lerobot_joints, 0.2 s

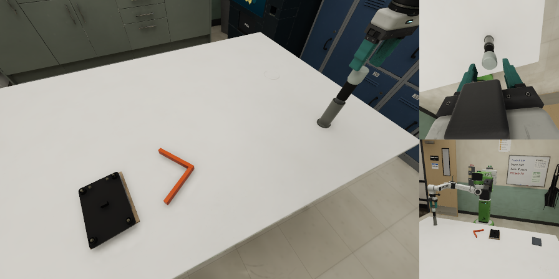R joints 81 100 -91 87 101 -90 13, 760 -424 244, 0 0 -100, -13 -99 0, 59. Torso joints 357. Base. Head -25 52. Camera 510 163 511, 56 -26 -79, -42 -91 0
{"j1.pos": 81.2, "j2.pos": 100.5, "j3.pos": -91.1, "j4.pos": 87.0, "j5.pos": 100.7, "j6.pos": -89.5, "j7.pos": 13.2, "grip.pos": 63, "t1.pos": 356.7, "forward.pos": 0.0, "left.pos": 0.0, "turn_left.pos": 0.0, "pan.pos": -25.0, "tilt.pos": 52.0}

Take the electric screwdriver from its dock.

{"j1.pos": 81.0, "j2.pos": 99.3, "j3.pos": -93.1, "j4.pos": 87.2, "j5.pos": 99.6, "j6.pos": -87.4, "j7.pos": 13.3, "grip.pos": 56, "t1.pos": 355.6, "forward.pos": 0.0, "left.pos": -0.2, "turn_left.pos": 0.0, "pan.pos": -24.9, "tilt.pos": 52.0}
